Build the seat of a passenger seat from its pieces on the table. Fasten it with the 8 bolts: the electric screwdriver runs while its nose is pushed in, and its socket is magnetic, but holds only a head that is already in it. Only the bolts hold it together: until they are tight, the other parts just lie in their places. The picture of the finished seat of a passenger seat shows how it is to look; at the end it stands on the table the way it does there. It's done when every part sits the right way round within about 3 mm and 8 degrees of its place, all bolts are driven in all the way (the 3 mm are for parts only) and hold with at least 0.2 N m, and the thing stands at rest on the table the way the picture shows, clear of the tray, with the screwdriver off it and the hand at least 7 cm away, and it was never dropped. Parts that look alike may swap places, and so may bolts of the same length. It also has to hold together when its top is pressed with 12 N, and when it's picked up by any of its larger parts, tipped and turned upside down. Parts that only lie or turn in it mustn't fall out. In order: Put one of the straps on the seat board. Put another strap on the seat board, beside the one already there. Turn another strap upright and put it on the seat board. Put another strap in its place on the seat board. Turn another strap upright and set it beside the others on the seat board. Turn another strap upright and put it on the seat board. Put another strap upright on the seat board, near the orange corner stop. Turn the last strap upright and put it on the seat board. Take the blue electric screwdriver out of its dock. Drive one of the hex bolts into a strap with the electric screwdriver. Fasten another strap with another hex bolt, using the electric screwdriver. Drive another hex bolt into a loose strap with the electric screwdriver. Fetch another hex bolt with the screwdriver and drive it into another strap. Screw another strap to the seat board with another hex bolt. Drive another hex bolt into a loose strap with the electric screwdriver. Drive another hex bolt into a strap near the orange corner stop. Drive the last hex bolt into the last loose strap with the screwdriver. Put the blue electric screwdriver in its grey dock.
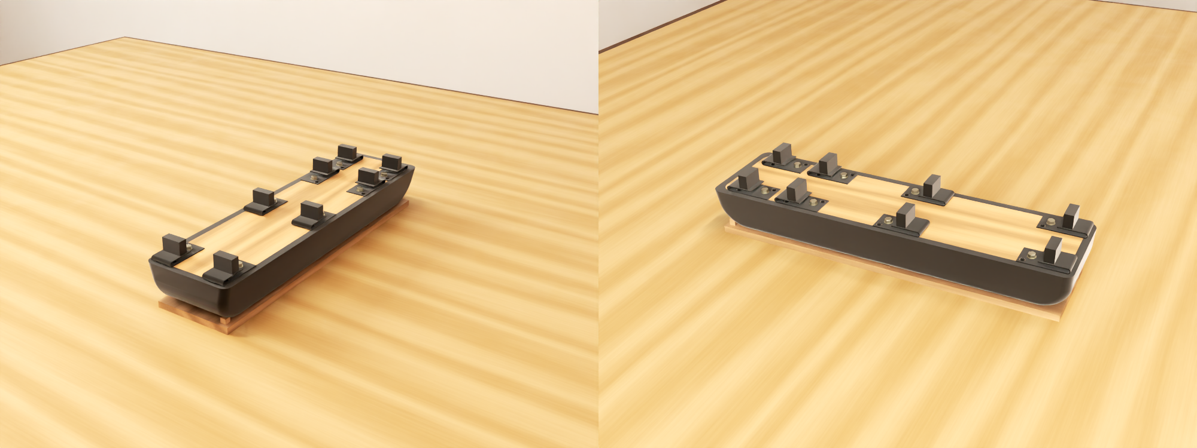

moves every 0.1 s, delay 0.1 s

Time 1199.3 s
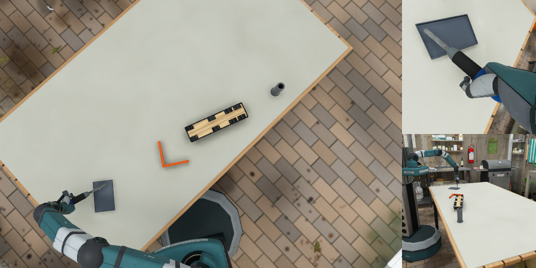C584 R344834213462575554535566433000t536563603i520535571m505536569e419726180

R496491494501501504500
R498495497
R500498499
hold
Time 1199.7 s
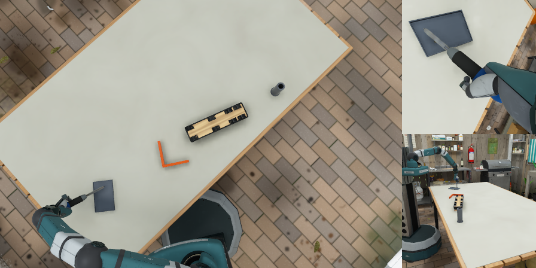C584 R342831211459572556531568434000t536563603i520535571m506536569e420720178

hold
hold
hold
hold
hold
Ri501510486
hold
hold
hold
hold
hold
hold
Rm500509485
hold
hold
hold
hold
hold
hold
hold
Ri502510487
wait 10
Rm501509485
hold
hold
hold
hold
hold
hold
hold
hold
Ri501510487
hold
hold
hold
hold
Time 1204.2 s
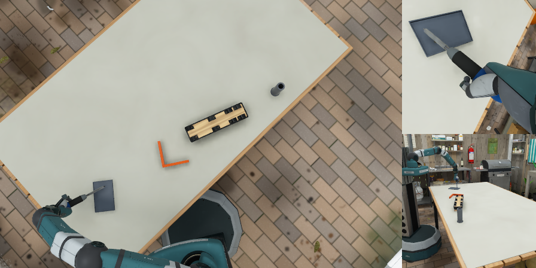C584 R342831211459573555531568434000t536563602i519535571m506536569e420720178

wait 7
R502497500500501500500
R506493502500502500500
R512487507500503501500
R521481512501506503500
R529478517501509505500
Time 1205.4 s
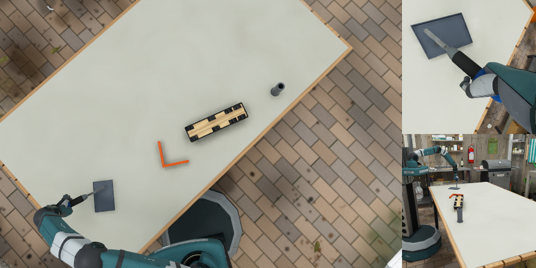C584 R345828212460572557528569433000t536563602i519535571m506536569e421716179

R536479520501511506500
R540482523501512506500m500509485
R542484525501513507500
R543486526502514507500
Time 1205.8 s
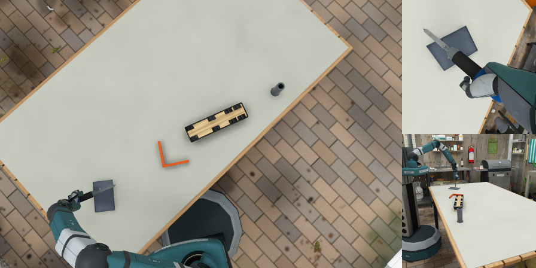C584 R359820221462567564511572431000t536563602i519535571m506536569e429700182

R544487526502514507500
R544487526502514507500
R544486527502514507500
R545487528502515507500
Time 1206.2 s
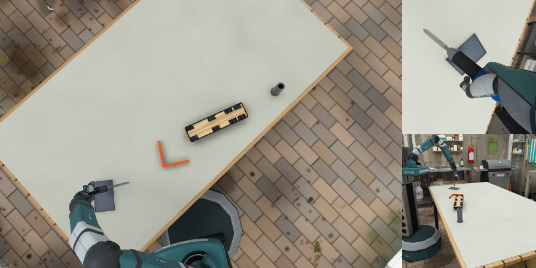C584 R377814232468561573488574434000t536563603i519535571m505536569e439688187

R545487529502515508500
R544486528503515508500
R544486527503515508500
R544486527503516507500i502510486
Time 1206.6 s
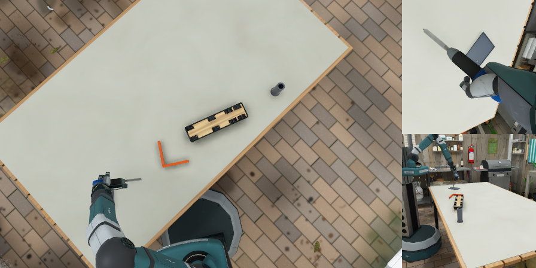C584 R396809244478554581465573442000t536563603i519535571m505536569e450681192

R544487528503516507500
R545488527503516507500
R545488525503516507500
R545488525504516508500
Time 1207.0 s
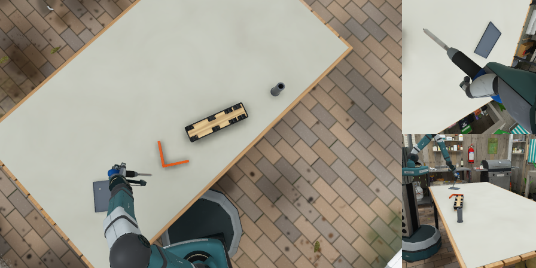C584 R415803255491549587444570456000t536563603i520535571m505536569e459676195

R545489527504516508500
R545489528504516507500
R545487528504516507500
R545486528505516507500
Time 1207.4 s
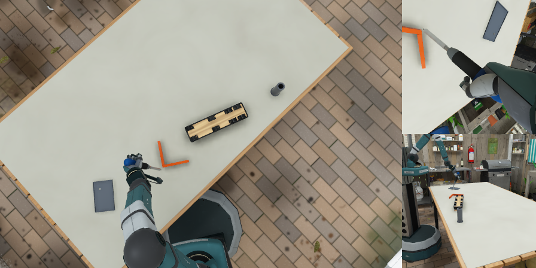C584 R434798266507543590427564475000t536563603i520535571m505536569e469673199

R545488528505516507500
R544488528505516507500i502510487
R544486527506515507500
R544486526506515507500
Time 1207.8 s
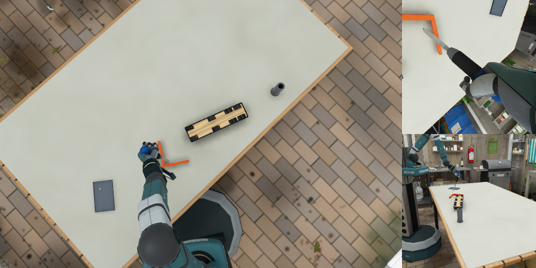C584 R453793278523538590417556497000t536563603i520535571m505536569e477672202

R544487527506515507500m501508485
R544488528507514507500
R543488527507514507500
R543488526507513507500
